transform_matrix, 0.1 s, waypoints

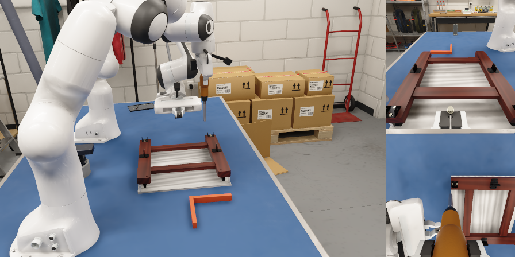R 501 139 291, 2 1 -100, 0 -100 -1, 35. L 399 182 142, 0 -97 -24, -100 0 -1, 2. Camera 319 -1138 618, 9 92 -38, 99 -11 -3
right matrix: 1.000 0.000 0.022 0.501 0.000 -1.000 0.008 0.139 0.022 -0.008 -1.000 0.291; gripper: 0.035
left matrix: -0.006 -1.000 0.000 0.399 -0.244 0.002 -0.970 0.182 0.970 -0.005 -0.244 0.142; gripper: 0.002

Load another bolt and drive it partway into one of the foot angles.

right matrix: 1.000 0.000 0.026 0.470 0.000 -1.000 -0.003 0.148 0.026 0.003 -1.000 0.320; gripper: 0.000
left matrix: -0.006 -1.000 0.000 0.399 -0.244 0.002 -0.970 0.183 0.970 -0.006 -0.244 0.141; gripper: 0.000
